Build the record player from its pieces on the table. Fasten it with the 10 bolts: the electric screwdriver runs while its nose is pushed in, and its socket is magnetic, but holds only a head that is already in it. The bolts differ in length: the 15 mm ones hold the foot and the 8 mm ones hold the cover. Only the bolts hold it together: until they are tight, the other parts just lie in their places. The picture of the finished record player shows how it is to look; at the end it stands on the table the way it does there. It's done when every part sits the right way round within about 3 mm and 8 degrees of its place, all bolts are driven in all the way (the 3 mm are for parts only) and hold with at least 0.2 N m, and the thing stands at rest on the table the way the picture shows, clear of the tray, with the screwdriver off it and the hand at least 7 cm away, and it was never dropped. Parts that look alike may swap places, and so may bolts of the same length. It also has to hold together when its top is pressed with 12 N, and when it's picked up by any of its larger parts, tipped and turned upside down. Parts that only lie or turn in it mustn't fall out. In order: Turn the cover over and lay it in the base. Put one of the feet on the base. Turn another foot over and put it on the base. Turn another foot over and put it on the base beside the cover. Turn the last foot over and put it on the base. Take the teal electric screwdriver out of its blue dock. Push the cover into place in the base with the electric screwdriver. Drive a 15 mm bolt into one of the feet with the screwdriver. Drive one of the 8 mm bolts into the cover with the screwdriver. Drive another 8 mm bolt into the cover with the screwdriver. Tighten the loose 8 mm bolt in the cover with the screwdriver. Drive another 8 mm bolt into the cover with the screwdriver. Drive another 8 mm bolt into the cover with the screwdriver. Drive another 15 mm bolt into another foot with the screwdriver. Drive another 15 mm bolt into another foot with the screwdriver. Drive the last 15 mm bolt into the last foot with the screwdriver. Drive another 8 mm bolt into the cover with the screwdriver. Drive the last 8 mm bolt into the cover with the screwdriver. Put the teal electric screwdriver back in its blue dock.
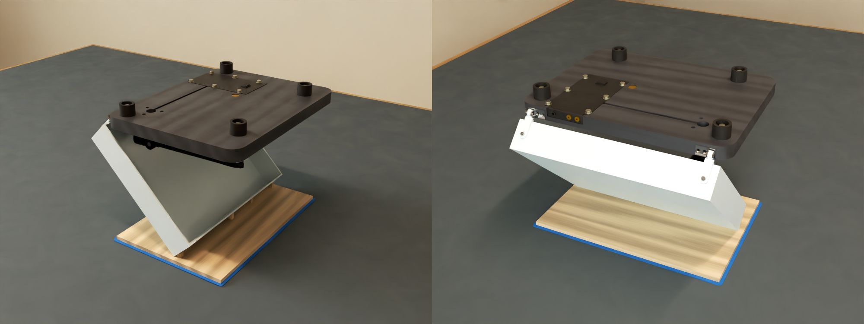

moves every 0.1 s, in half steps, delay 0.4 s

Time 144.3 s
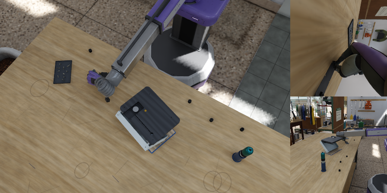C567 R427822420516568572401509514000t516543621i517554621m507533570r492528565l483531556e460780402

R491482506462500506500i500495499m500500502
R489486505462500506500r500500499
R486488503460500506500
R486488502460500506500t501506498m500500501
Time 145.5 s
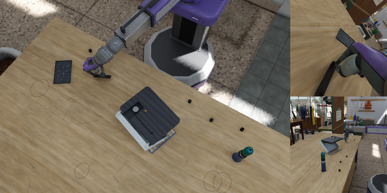C567 R420816420506600502400506508000t516543621i517554621m507533573r492529567l483530559e463762437

R487498507460500506500
R487498507460500506500
R485500508462500506500
R485502506460500506500
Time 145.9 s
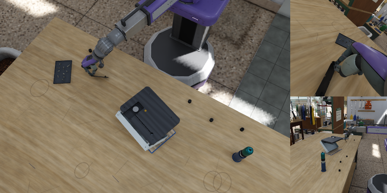C567 R417815420502597476400504507000t516543621i517554621m507533573r492529567l483530559e463764449

R485504506460500506500
R489506507464500505500
R490508509468500504500
R492510510476500504500
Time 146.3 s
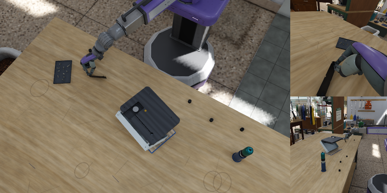C567 R414815420498587451400501506000t516543621i517554621m507533573r492529567l483530559e463769461

R497510513t501505498
R494506510496506499500t500503499i500498500
R487502507500516498500t499500500i500501500m500500499r500500499l500500499
R486500503500516498500t500499500m500500499r500500499l501500500
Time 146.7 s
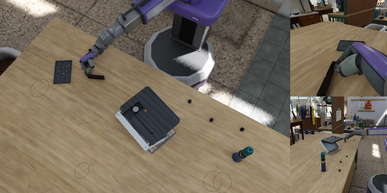C567 R412816420496573432400499505000t516543621i517554621m507533573r492529567l483530559e462776469

R493496504500510500500m500500501r500500501l500500501
R499498504m500500501r500500501l500500501
R503498503502502500500t500499500i500501500r499500500
R511500503506500499500t500495500i499504501r500500499
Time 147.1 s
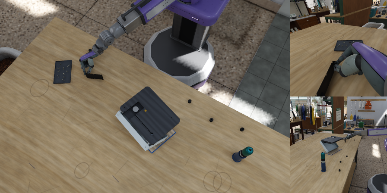C567 R410817422491571430401500512000t516542622i517556621m507533572r492529567l482530558e462779471

R517500504508500500500t500491500i499508501m500501503r500500503l500501504
R520502505510500499500t500488500i499510501m500502510l500501505
R520504507510500499500t500488500i499510501m500501508
R515508511512500497500t499488500i499511501m500501506r500501503l501500506
